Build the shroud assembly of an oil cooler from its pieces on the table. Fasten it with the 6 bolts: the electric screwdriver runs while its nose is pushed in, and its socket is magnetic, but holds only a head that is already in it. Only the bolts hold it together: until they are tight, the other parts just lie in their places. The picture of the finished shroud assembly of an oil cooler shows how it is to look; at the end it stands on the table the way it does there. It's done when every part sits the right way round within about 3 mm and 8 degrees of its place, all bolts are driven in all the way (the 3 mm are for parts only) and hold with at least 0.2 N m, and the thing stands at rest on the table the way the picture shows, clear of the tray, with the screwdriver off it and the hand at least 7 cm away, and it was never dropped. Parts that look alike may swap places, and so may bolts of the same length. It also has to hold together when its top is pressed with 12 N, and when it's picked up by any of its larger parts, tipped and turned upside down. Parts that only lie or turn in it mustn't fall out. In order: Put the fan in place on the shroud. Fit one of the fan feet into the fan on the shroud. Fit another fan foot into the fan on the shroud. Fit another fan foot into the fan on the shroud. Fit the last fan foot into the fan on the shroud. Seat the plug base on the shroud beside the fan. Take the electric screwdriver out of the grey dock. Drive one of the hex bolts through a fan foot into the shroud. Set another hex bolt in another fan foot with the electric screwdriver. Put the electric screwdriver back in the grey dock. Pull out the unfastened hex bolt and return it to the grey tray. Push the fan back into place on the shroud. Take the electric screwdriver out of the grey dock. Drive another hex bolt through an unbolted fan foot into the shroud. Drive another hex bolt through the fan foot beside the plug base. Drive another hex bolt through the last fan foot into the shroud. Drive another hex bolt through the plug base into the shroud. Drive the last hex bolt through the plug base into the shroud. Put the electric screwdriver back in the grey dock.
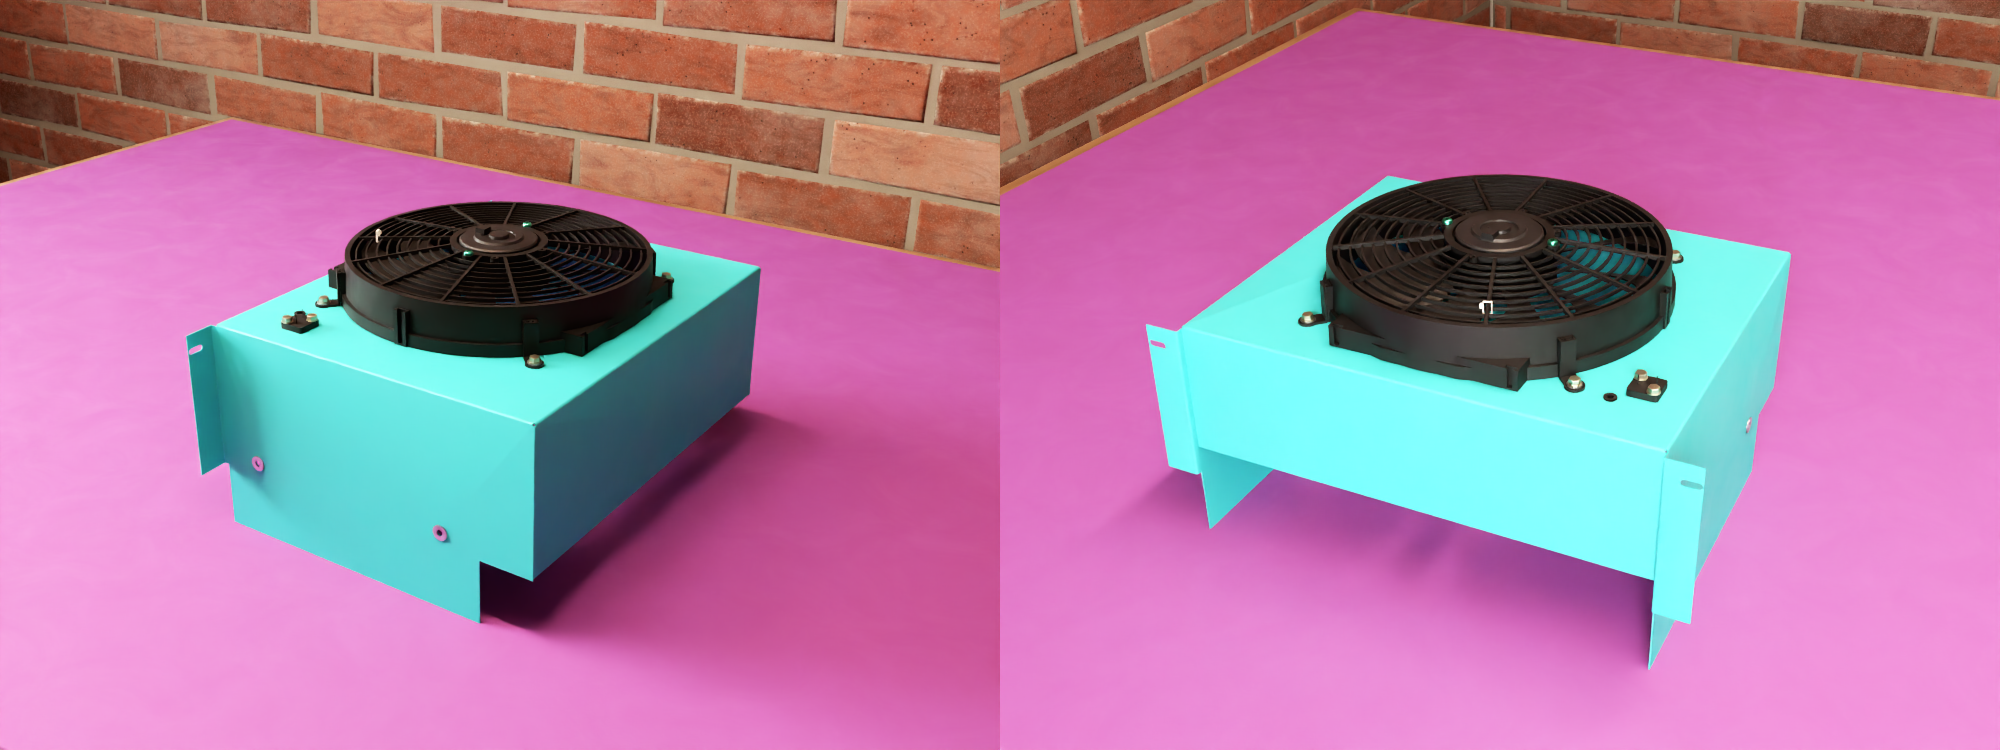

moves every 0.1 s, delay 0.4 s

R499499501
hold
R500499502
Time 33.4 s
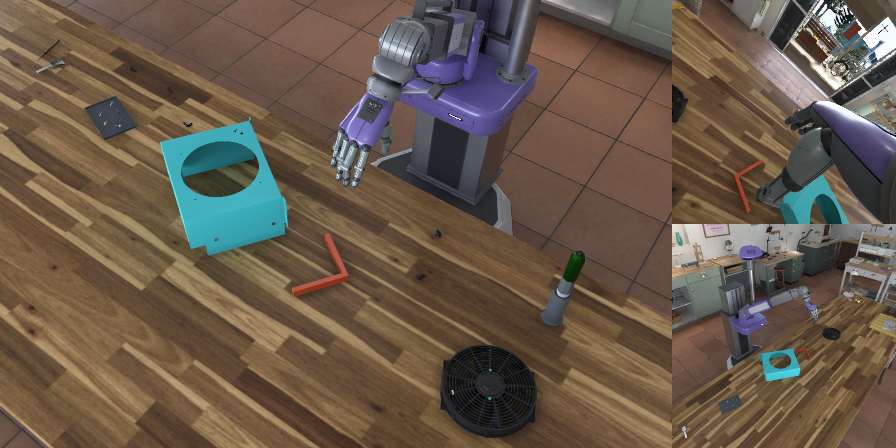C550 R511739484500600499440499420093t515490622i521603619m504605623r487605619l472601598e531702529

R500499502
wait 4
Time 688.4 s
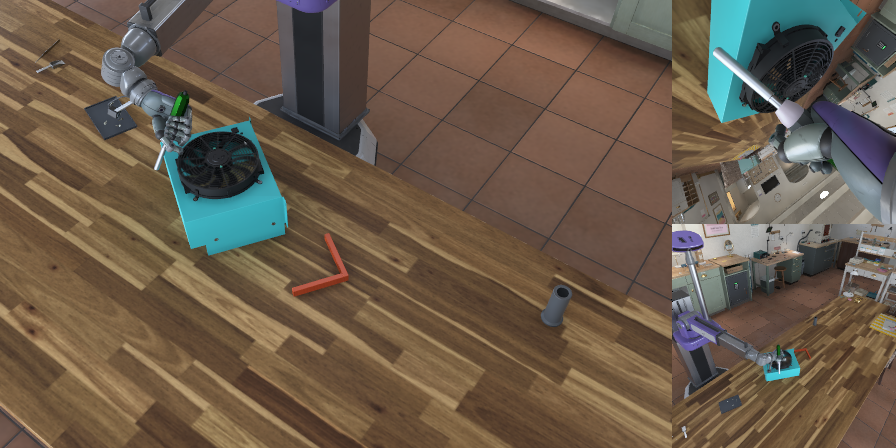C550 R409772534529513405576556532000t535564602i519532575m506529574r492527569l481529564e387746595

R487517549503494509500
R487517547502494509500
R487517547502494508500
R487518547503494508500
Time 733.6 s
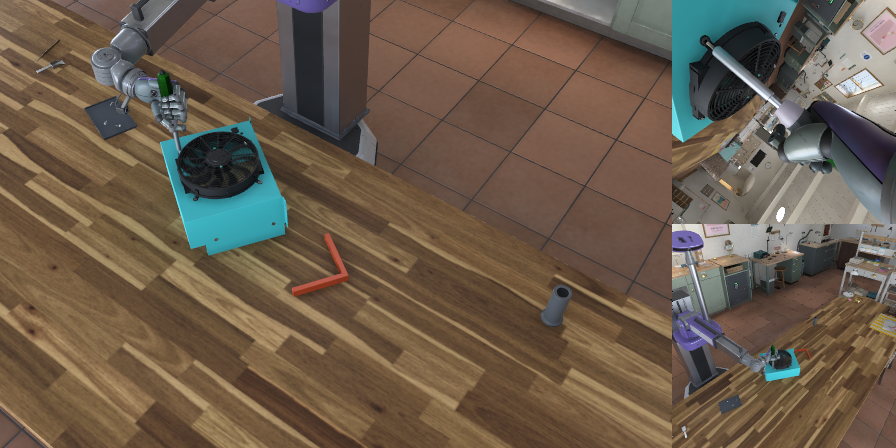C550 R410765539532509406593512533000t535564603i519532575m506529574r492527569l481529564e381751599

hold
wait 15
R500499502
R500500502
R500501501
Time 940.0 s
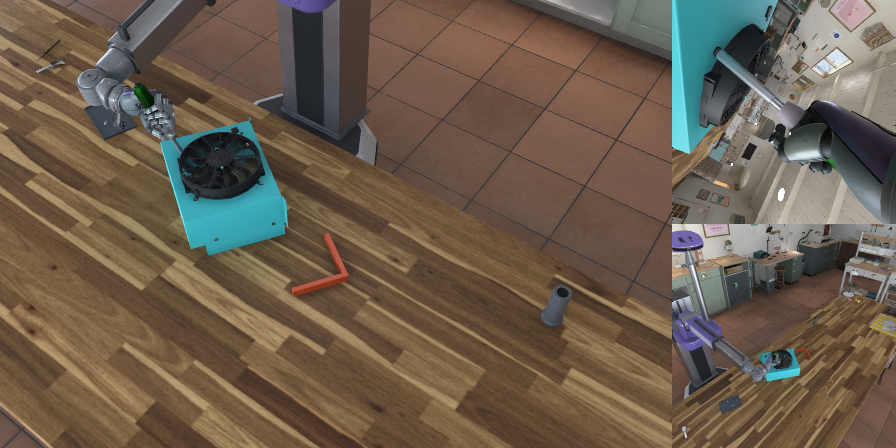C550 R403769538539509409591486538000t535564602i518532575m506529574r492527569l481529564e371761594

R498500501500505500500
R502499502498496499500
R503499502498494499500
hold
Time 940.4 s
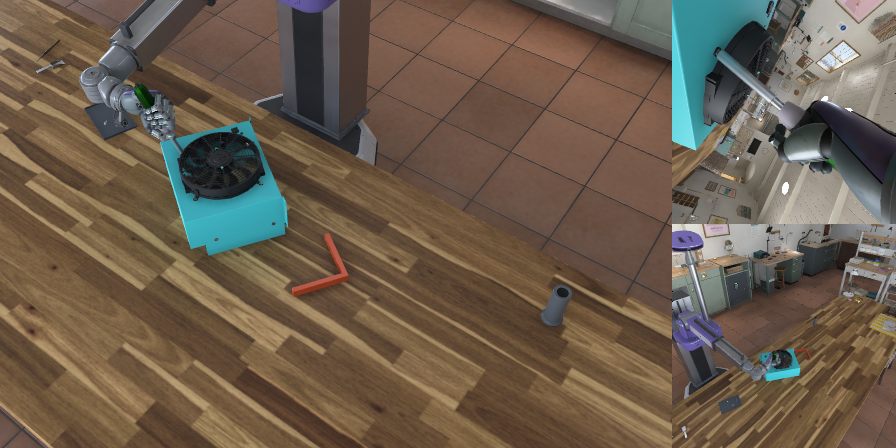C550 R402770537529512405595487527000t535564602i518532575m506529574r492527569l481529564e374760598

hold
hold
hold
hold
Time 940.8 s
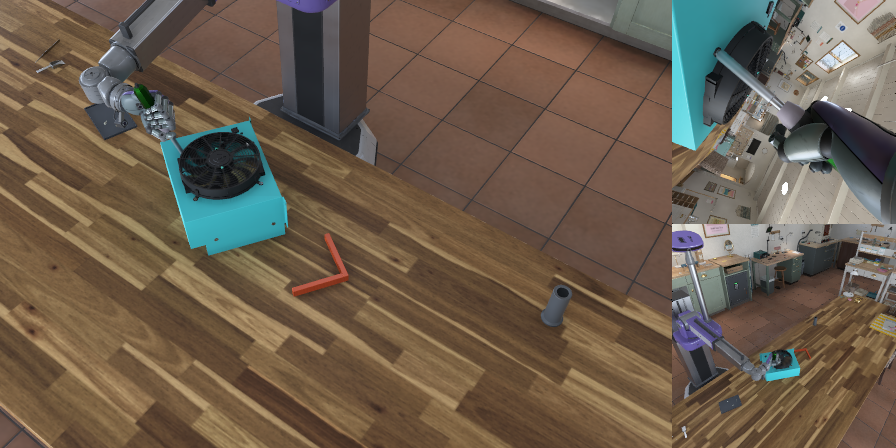C550 R403770537533510406594486532000t535564602i519532575m506529574r492527569l482529564e373761596

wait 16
R500498501
R500497501
hold
hold
hold
hold
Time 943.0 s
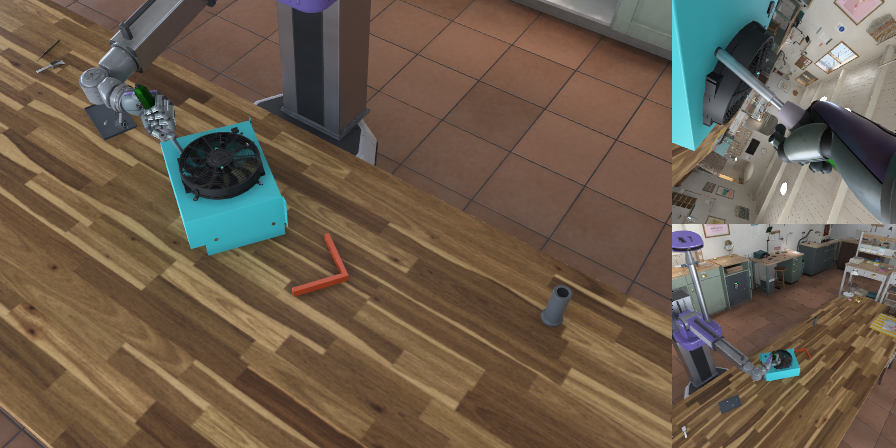C550 R403770537533510406594486532000t535564602i519532575m506529574r492527569l482529564e373761596

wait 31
Rl502501494
hold
hold
R500498500
R500498499
hold
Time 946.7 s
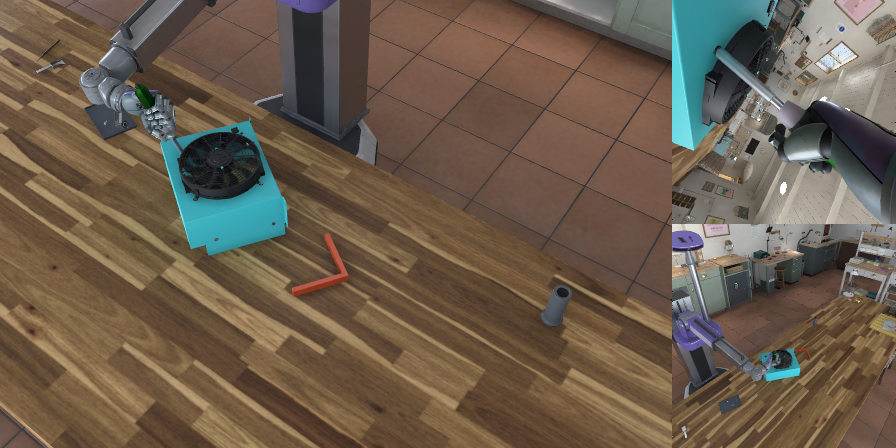C550 R403769537533509406594486532000t535564602i519532575m506529574r492527569l482529564e373761596

R500498500l502501494
hold
hold
hold
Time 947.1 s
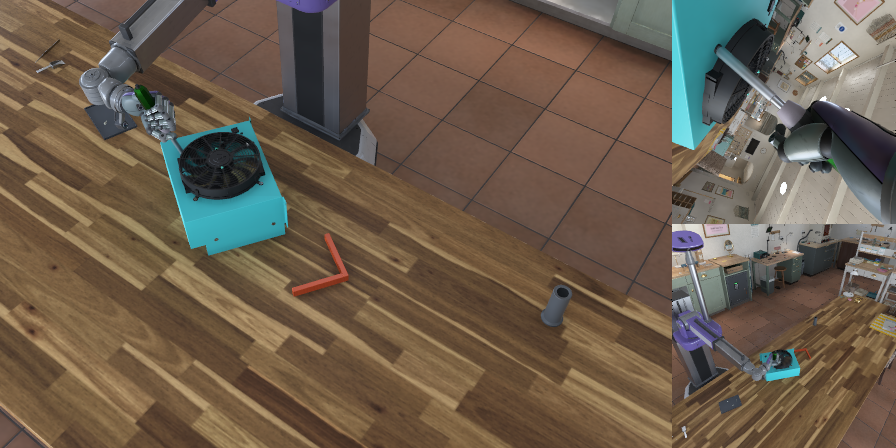C550 R403769536533510406594486532000t535564602i519532575m506529574r493527569l482529564e373761596

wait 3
R499497503
R499497506
R499498506
R499498505
hold
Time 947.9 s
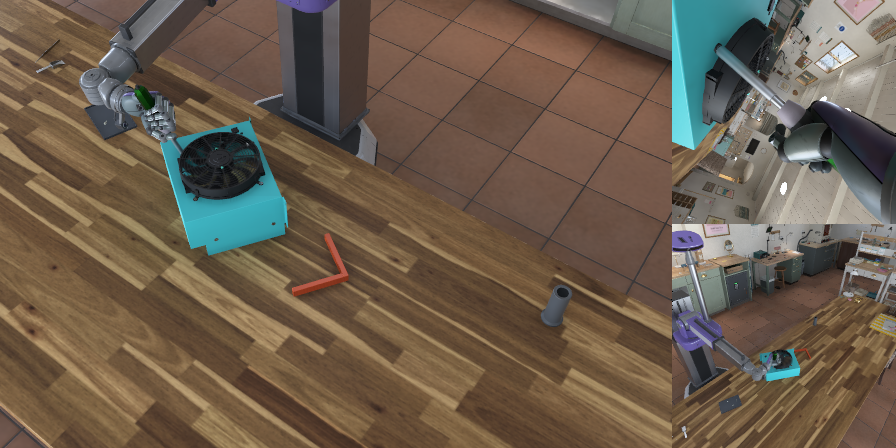C550 R403769536533510406594486532000t535564602i519532575m506529574r493527569l482529564e373761596

R499498502
hold
hold
hold
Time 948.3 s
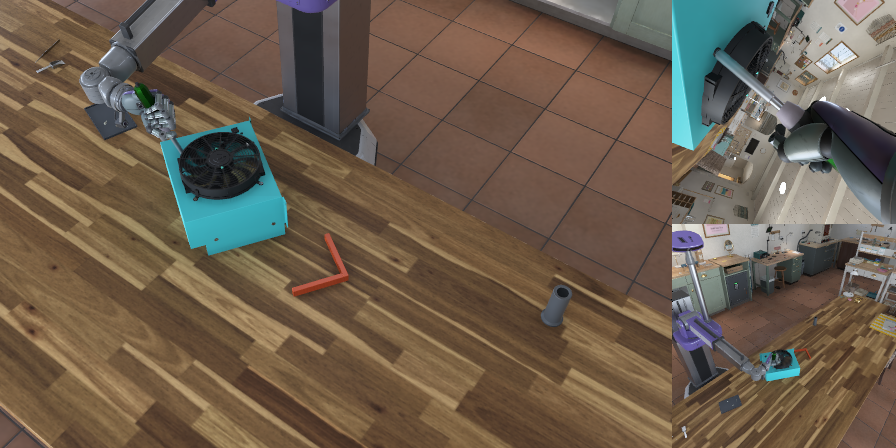C550 R403769538533509406594487532000t535564602i519532575m506529574r493527569l482529564e373761597

hold
R500498500
R501498498
R502498497
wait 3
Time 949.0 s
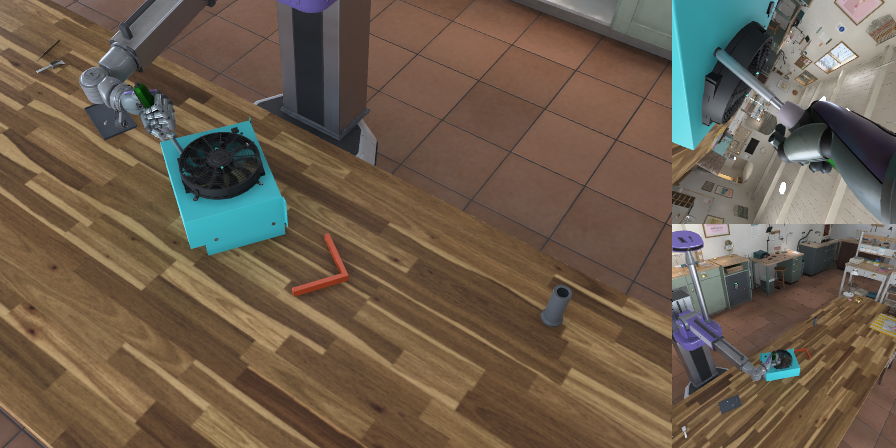C550 R403769537533509406594486532000t535564602i519532575m506529574r493527569l482529564e373761596

R500498500
Rt499502499l502500494
hold
Rt498502499
R499498503
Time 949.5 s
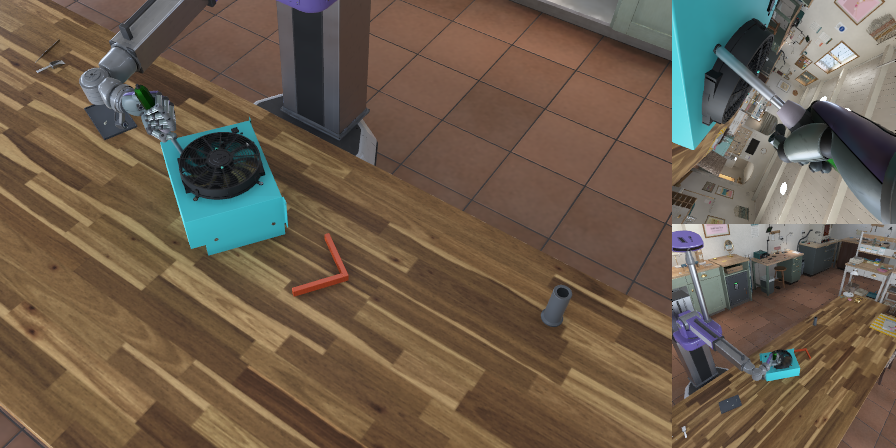C550 R403769536533510406594486532000t535564602i519532575m506529574r493527569l482529564e373761596

R498498505
R498498506t498502498
R499498505t499501499
R499498504l502501494
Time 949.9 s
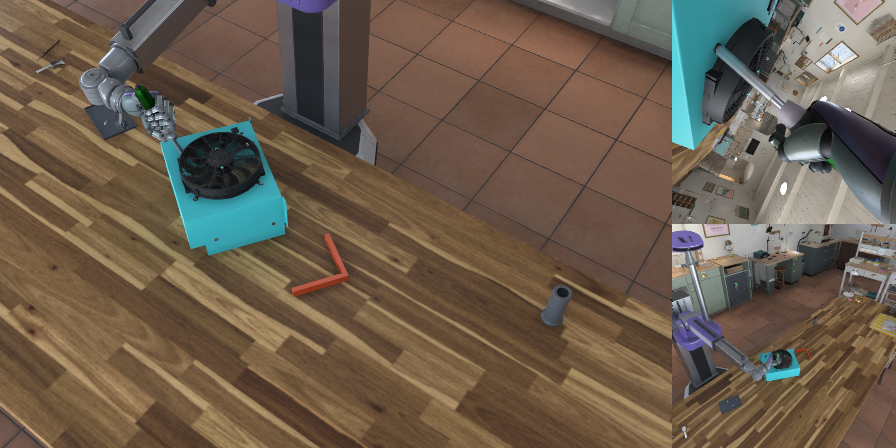C550 R403769536533510406594486532000t535565602i518532575m506529574r493527569l482529564e373761596

hold
hold
hold
hold
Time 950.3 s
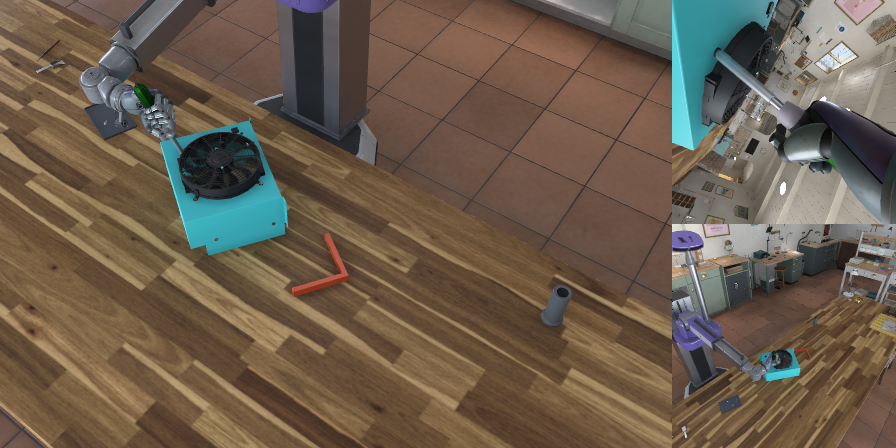C550 R403769538533509406594486532000t535565602i518532575m506529574r493527569l482529564e373761597

hold
R500498501
R501498499
R501498499
hold
R500498501
hold
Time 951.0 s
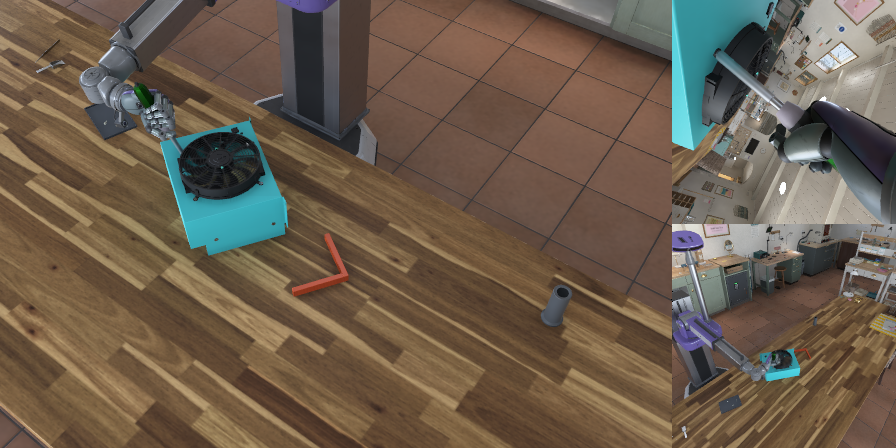C550 R403769537533509406594486532000t535565602i518532575m506529574r493527569l482529564e373761597

hold
hold
hold
hold
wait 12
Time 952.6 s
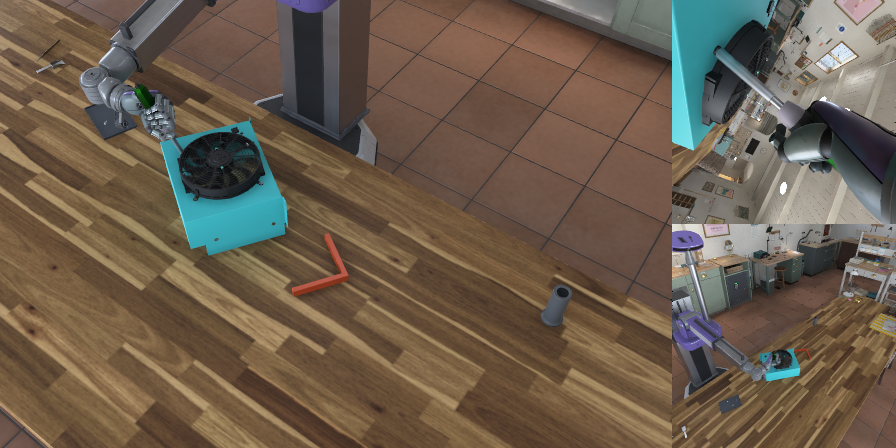C550 R403769537533510406594486532000t535565602i518532575m506529574r493527569l482529564e373761596

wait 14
Rl502502494
hold
hold
Rl502501494
hold
hold
hold
Rl502500494
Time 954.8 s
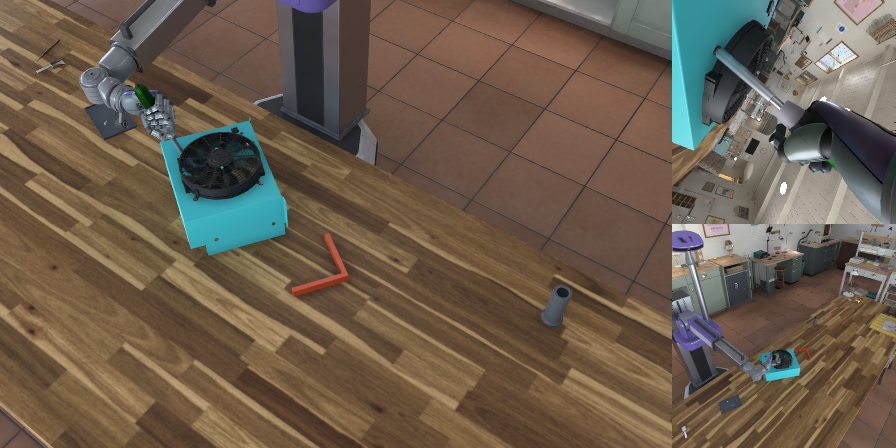C550 R403769537533510406594486532000t535565602i518532575m506529574r493527569l482530565e373761596

hold
hold
hold
hold
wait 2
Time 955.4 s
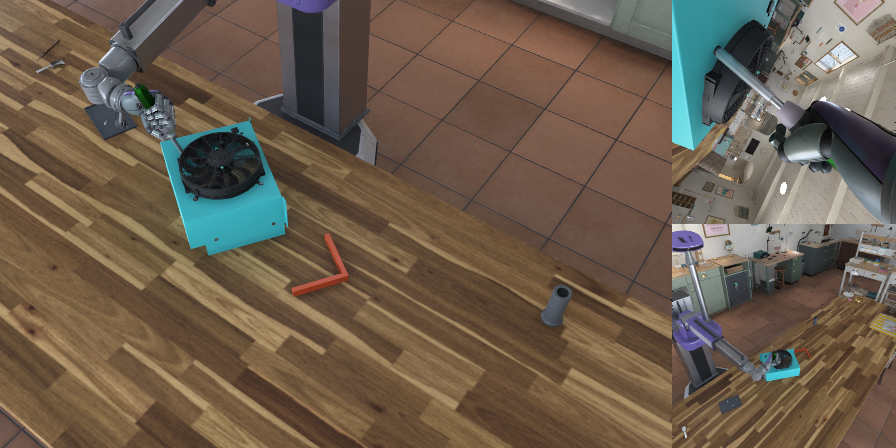C550 R403769537533510406594486532000t535565602i518532575m506529574r493527569l482529564e373761596

hold
Rl502500493
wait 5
Rt499501500
hold
Rl502500494
Rt499502500
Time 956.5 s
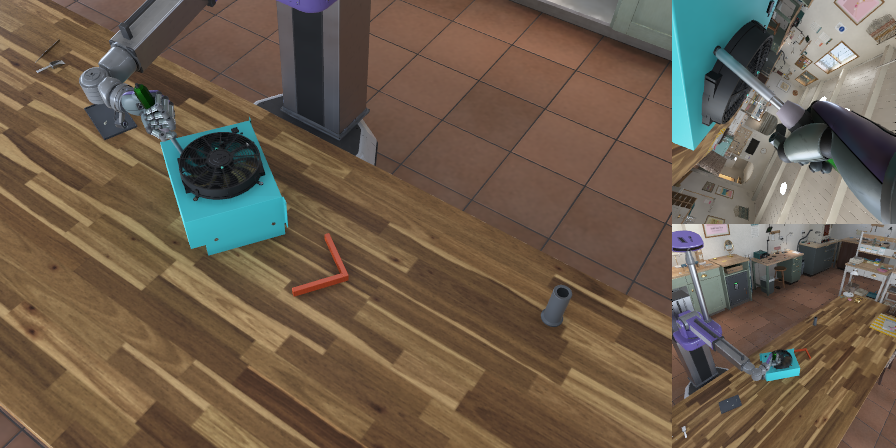C550 R403769537533510406594486532000t535564603i518532575m506529574r493527569l482529564e373761596

hold
Rt499502499
Rl502501494
Rt498503498
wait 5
Rt498503498
hold
hold
hold
hold
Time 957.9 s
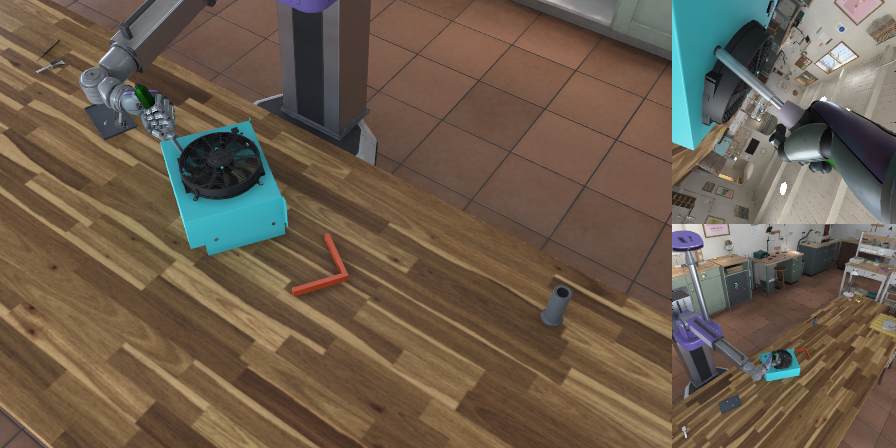C550 R403769537533510406594487532000t535565602i518532575m506529574r493527569l482529564e373761596

R500498501
R500498500
R501498499
hold
R499498502
R498498505
R498498505
R499498504t499501500
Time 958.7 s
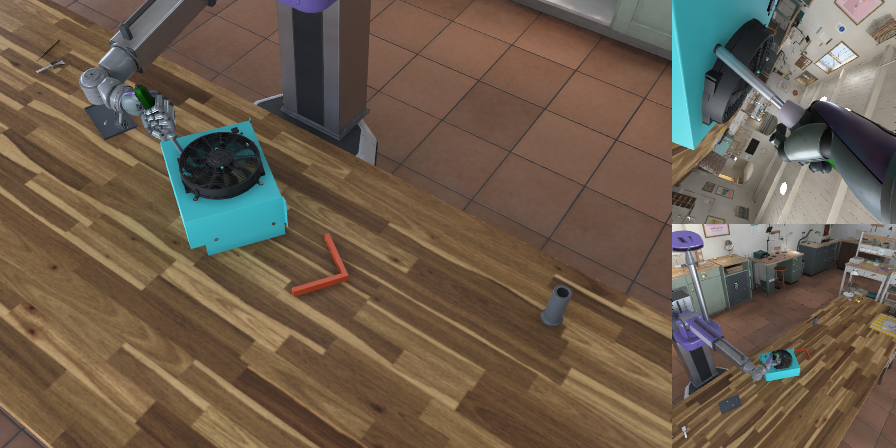C550 R403769536533510406594486532000t534565602i518532575m506529574r493527569l482529564e373761596

R500498502t499500500
R500498500t499500500
Rt500501500
R500498501
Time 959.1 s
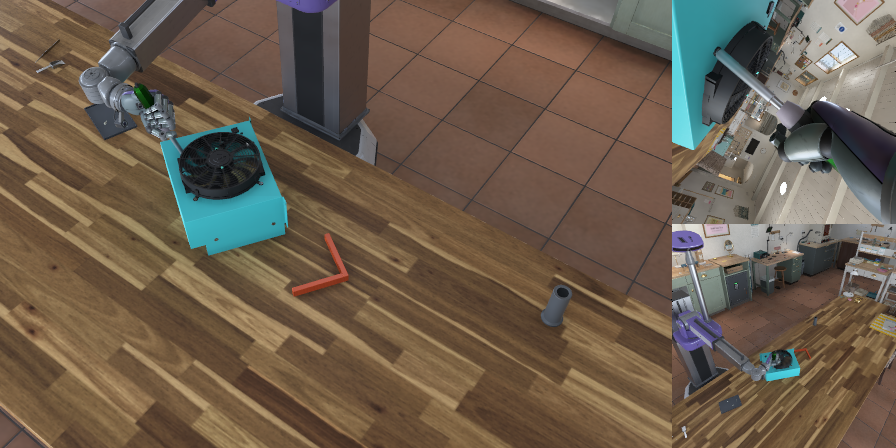C550 R402769537533509406594486532000t535565602i518532575m506529574r493527569l482529564e373761597

hold
Rt499501499
R500498501
hold
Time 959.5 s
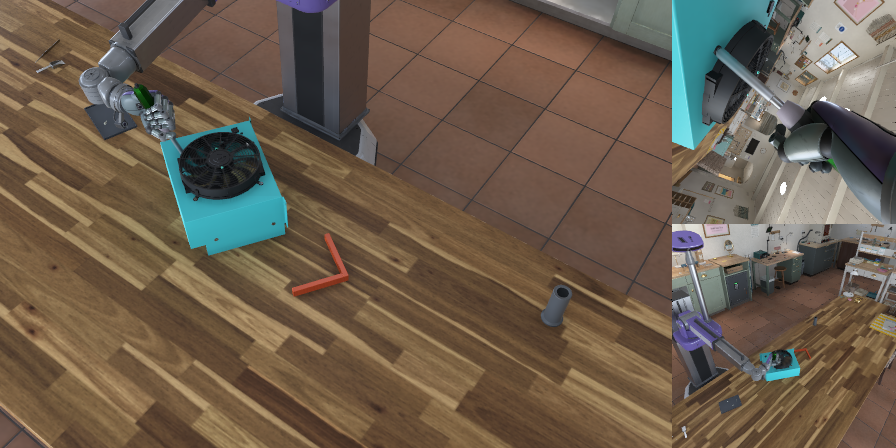C550 R403769537533509406594486532000t535564603i518532575m506529574r493527569l482529564e373761596

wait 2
R500497501
R500497500
R500498499
R500498501l502501494
R499497504
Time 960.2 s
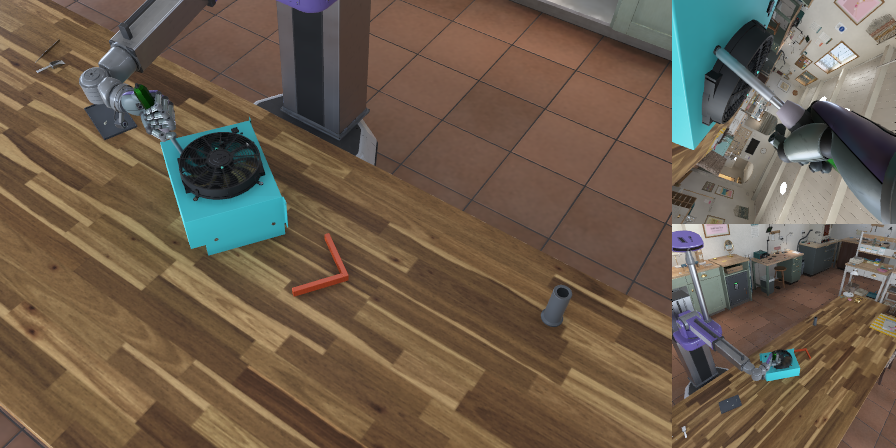C550 R403769537533510406594486532000t535564602i519532575m506529574r493527569l482529564e373761596

R498497506t498502499
hold
Rt499501499
R500498500
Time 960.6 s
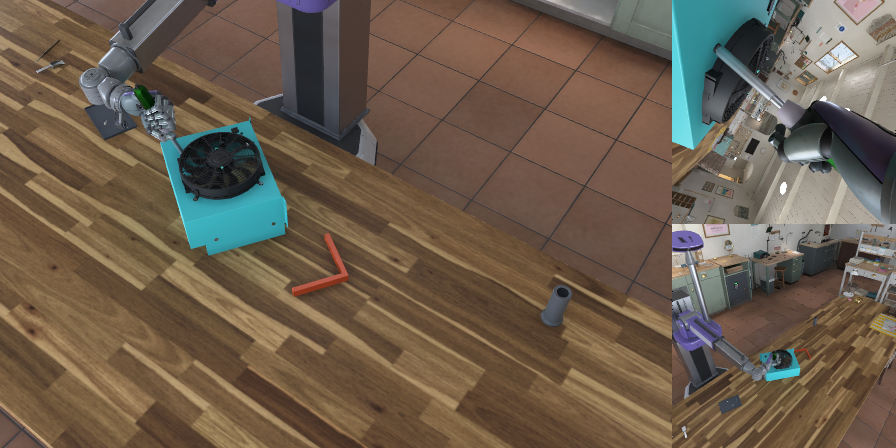C550 R403769537533509406594486532000t535564602i519532575m506529574r493527569l482529564e373761596

hold
Rt499501500
R500497501
hold
hold
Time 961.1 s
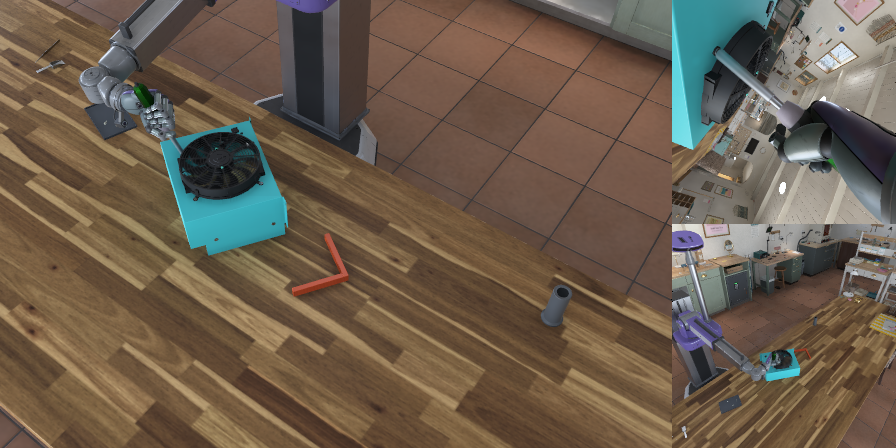C550 R402769537533509406594486532000t535564602i519532575m506529574r493527569l482529564e373761596

hold
hold
R500499501
R501498500
R501498499
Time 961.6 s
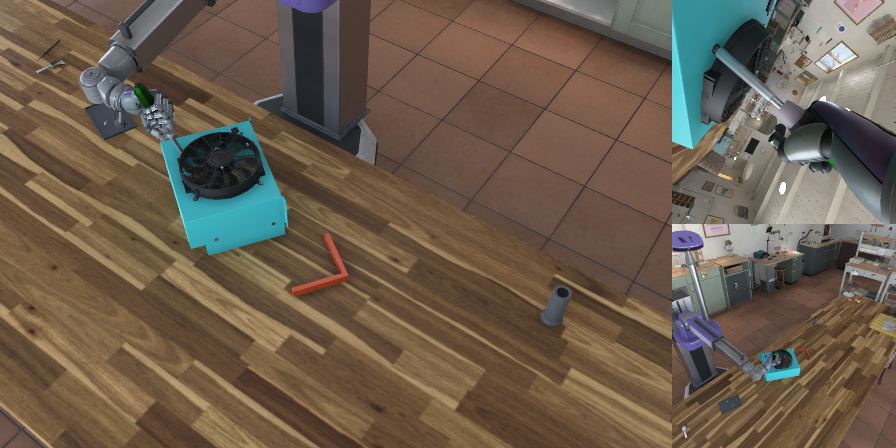C550 R402769537533509406594486532000t535564602i519532575m506529574r493527569l482529564e373761596

R500498501
R499498504
R499498505
R499499505
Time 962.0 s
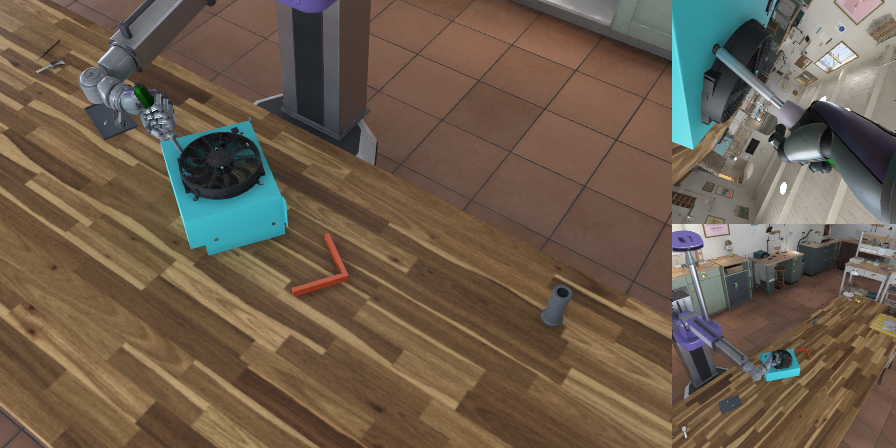C550 R403769537533510406594486532000t535564602i519532575m506529574r493527569l482529564e373761596

R499499503
R500498500
hold
hold
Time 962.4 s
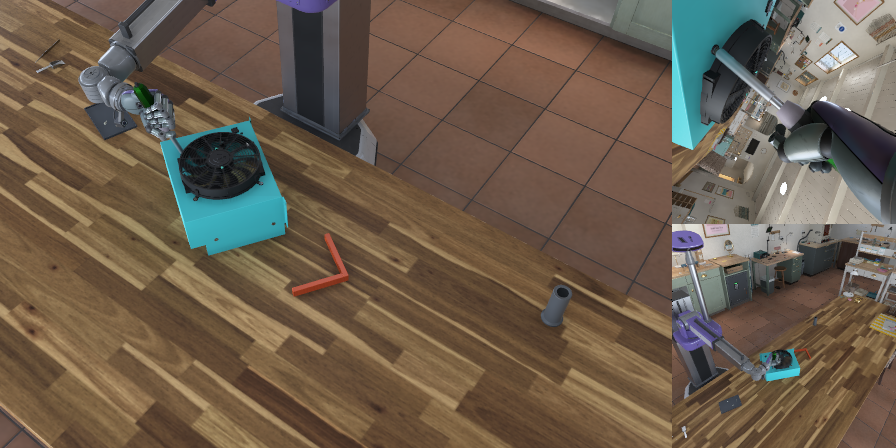C550 R403769537533510406594486532000t535564602i519532575m506529574r493527569l482529564e373761597

R500498501
hold
hold
hold
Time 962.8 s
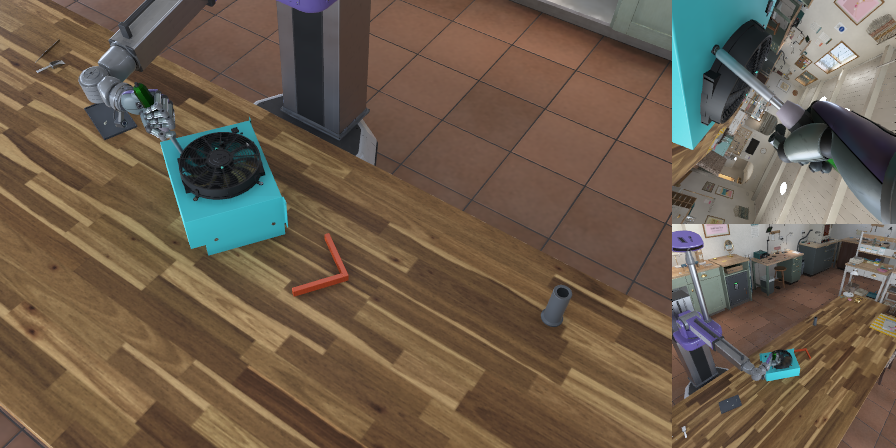C550 R403769537533510406594486532000t535564602i519532575m506529574r493527569l482529564e373761596

hold
hold
hold
hold
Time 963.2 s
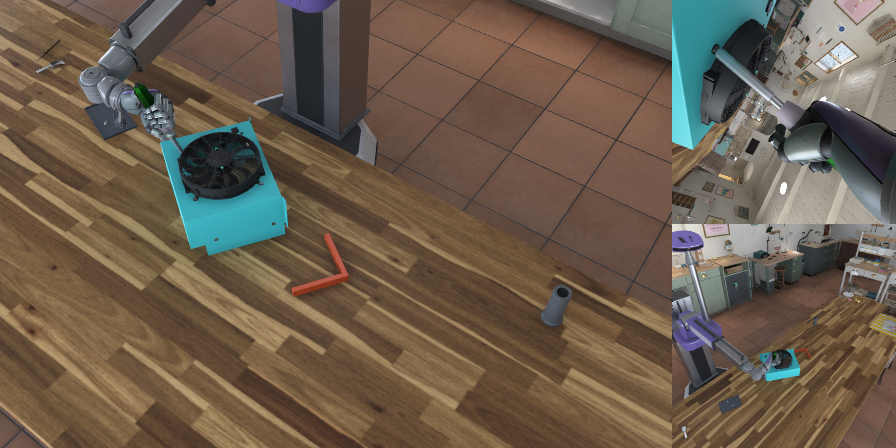C550 R403769537533510406594486532000t535564602i519532575m506529574r493527569l482529564e373761596

hold
hold
hold
hold
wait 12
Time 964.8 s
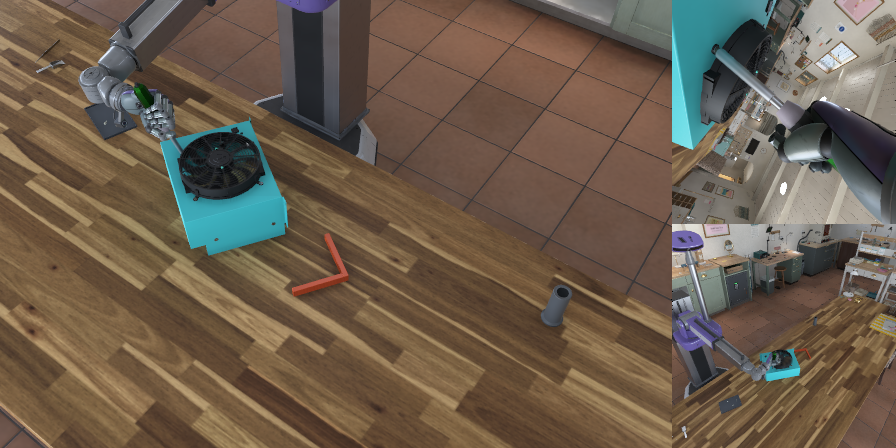C550 R403769537533510406594486532000t535564602i519532575m506529574r493527569l482529564e373761596

hold
hold
hold
hold
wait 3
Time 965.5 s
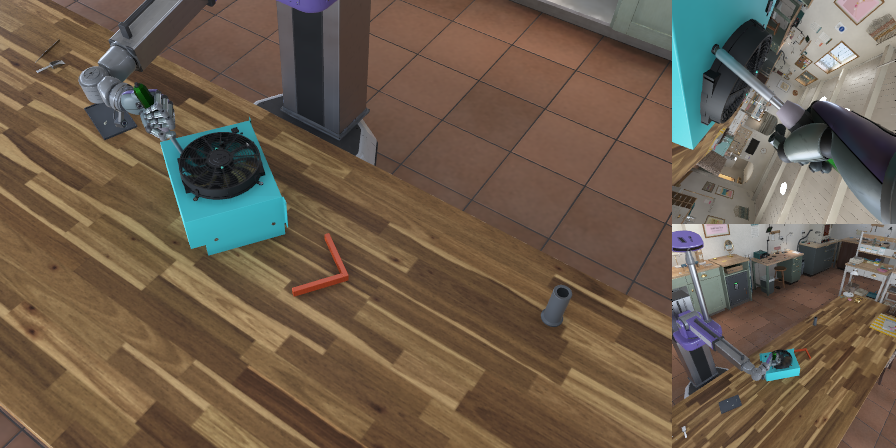C550 R403769537533510406594486532000t535564602i519532575m506529574r493527569l482529564e373761596

hold
hold
hold
Rl502500494
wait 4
Rt499502499l502501494
hold
hold
Rt498502499
hold
Rt499501499
hold
hold
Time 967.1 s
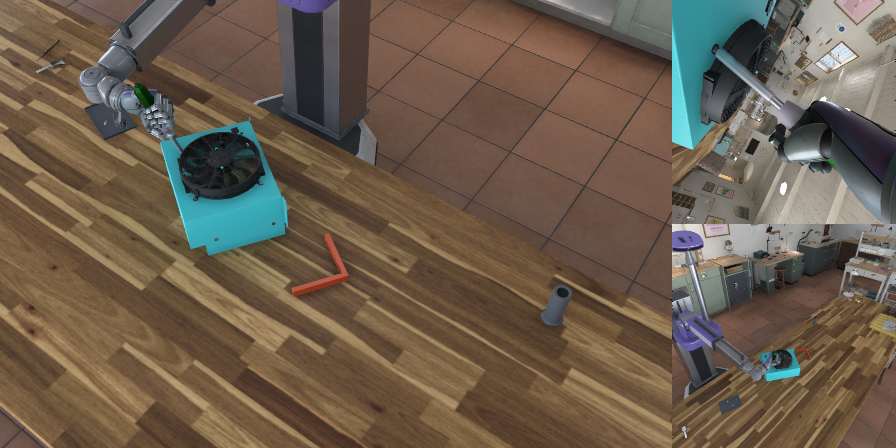C550 R403769537533510406594486532000t535565602i519532575m506529574r493527569l482529564e373761596

Rt499501500
hold
hold
Rt499502499
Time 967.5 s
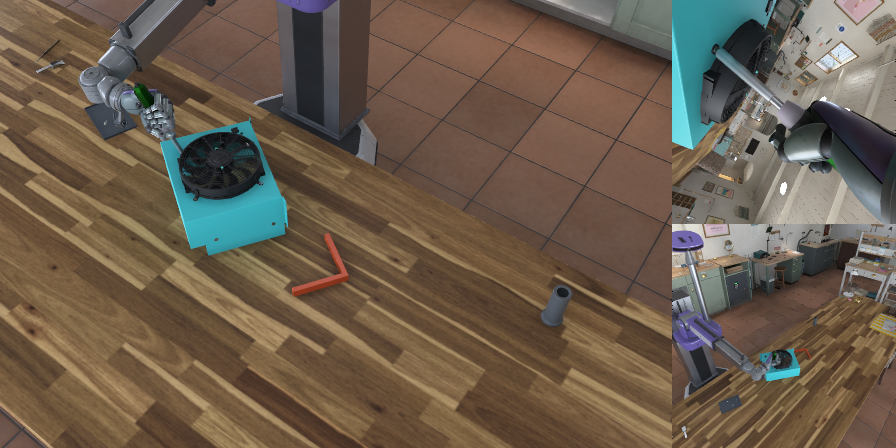C550 R403769537533510406594486532000t535565602i519532575m506529574r493527569l482529564e373761596

hold
Rt498502499
Rt498502499
Rt499501499
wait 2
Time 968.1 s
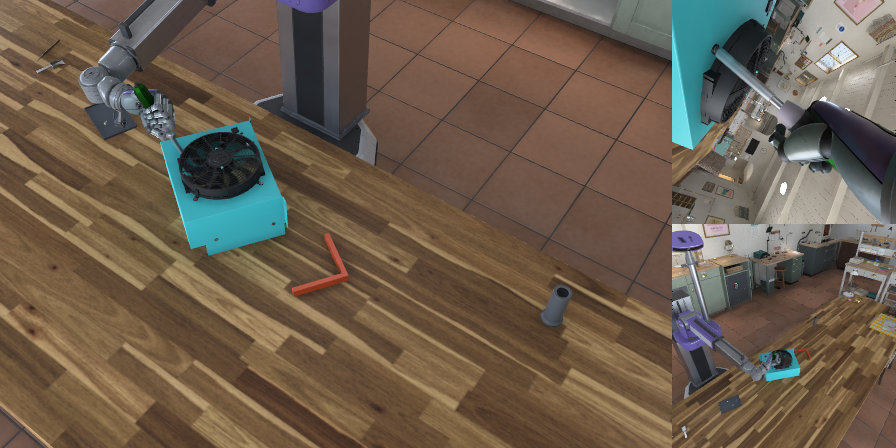C550 R403769537533510406594486532000t535565602i519532575m506529574r493527569l482529564e373761596

Rt499501500
hold
hold
Rt499502499
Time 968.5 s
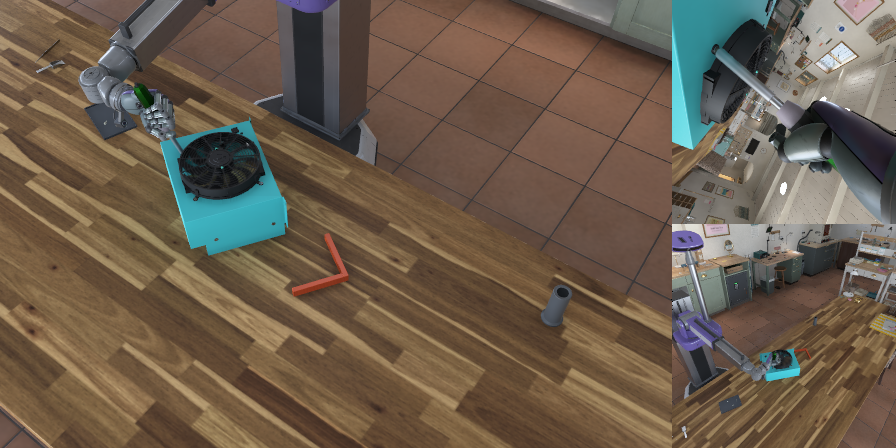C550 R403769537533510406594486532000t535565602i519532575m506529574r493527569l482529564e373761596

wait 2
Rt498502499
Rt499502499
hold
Rt499501499
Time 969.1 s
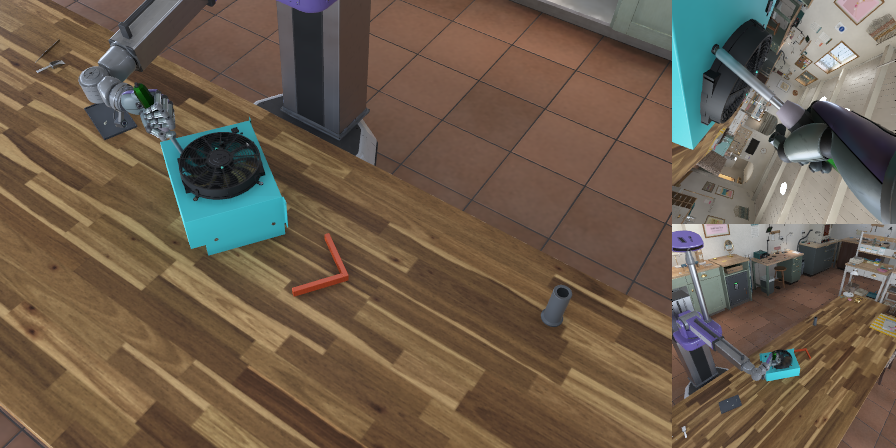C550 R403769537533510406594486532000t535565602i519532575m506529574r493527569l482529564e373761596

hold
Rt499501500
Rt499501500
hold
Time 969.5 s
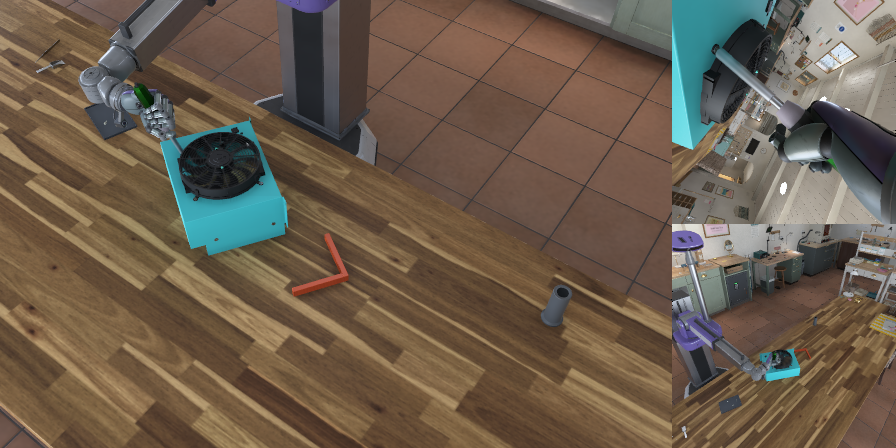C550 R403769537533510406594486532000t535565602i519532575m506529574r493527569l482529564e373761596

hold
Rt499502499
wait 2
Rt498502499
Rt499502499
Rt499501499
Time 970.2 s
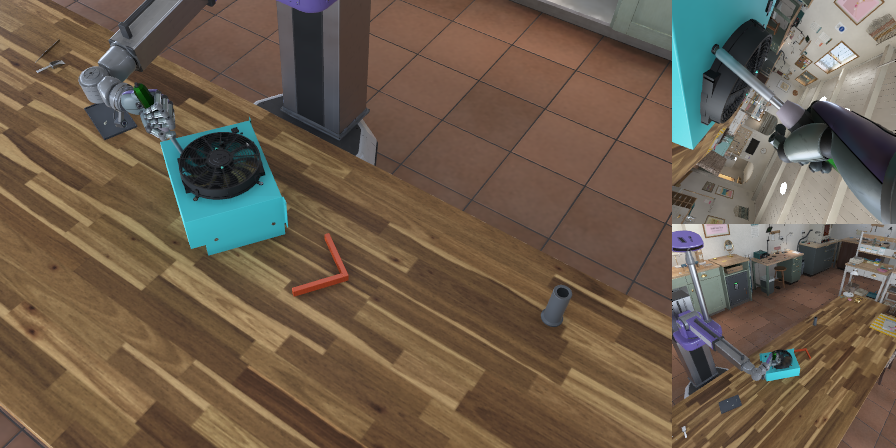C550 R403769537533510406594486532000t535564602i519532575m506529574r493527569l482529564e373761596

hold
hold
R500499502t499501500
hold
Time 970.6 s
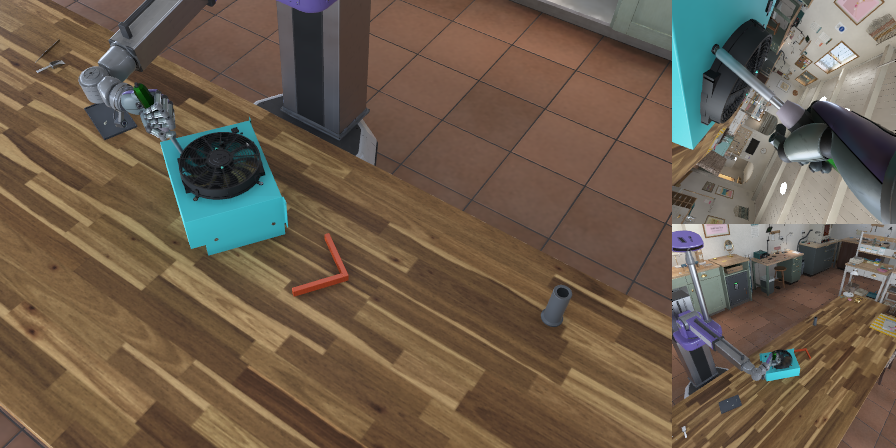C550 R403769537533510406594486532000t535565602i519532575m506529574r493527569l482529564e373761596

hold
R500500501
hold
hold
